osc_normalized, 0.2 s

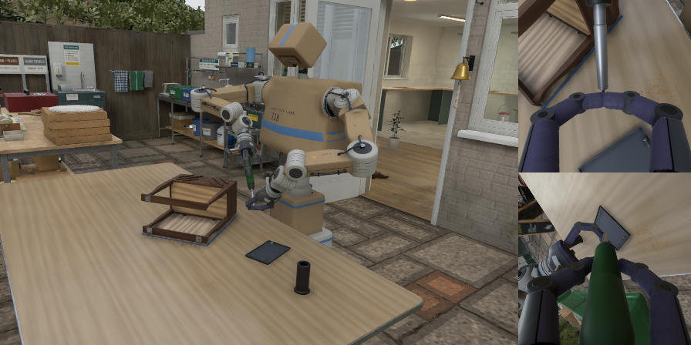R 305 56 227, 27 67 -70, -55 -49 -68, 23, tips 0 -19 145, 0 20 146. L 343 152 123, 0 -71 -70, -97 18 -18, 0, tips 0 5 128, 0 -5 130. Base. Camera 1124 1257 654, -56 -78 -28, -82 57 4

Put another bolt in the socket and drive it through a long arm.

[0.000, 0.000, 0.000, 0.000, 0.000, 0.000, 0.87, 0.000, 0.000, 0.000, 0.000, 0.000, 0.000, 0.000, 0.000, 0.000, 0.000, 0.000, 0.000, 1.00, 0.000, 0.062, 0.029, 0.000, -0.083, 0.049, 0.000, 0.000, 0.000]
